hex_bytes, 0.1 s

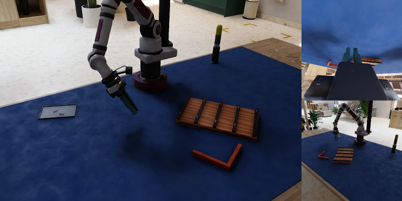R -61 589 877, 54 84 -8, 19 -3 98, 10. Camera 653, 0 53 85, 100 -1 0

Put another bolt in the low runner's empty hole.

8BE7E77978B189494EDFB
